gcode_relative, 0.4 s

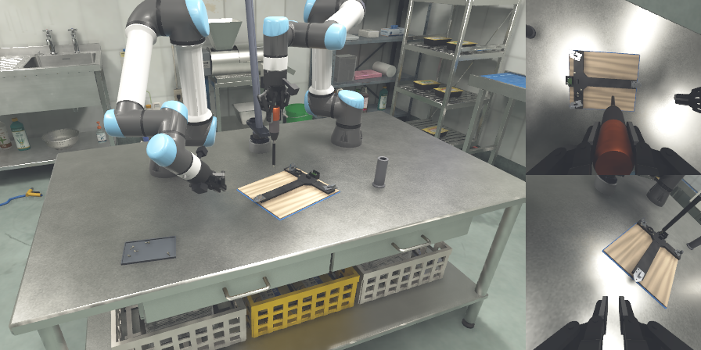R 442 -300 103, -35 60 -72, 53 76 37, 15. L 366 -78 295, 2 0 -100, 37 -93 1, 35. Camera 1451 -521 700, -82 31 -48, 35 94 0

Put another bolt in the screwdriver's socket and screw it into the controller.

T1 G91 G1 X22.2 Y-55.8 Z-11.6 A-2.4 B-18.2 C20.8 S9.2
T2 G91 G1 X-17.2 Y78.6 Z3.4 A-0.2 B0.0 C-10.5 S0.3
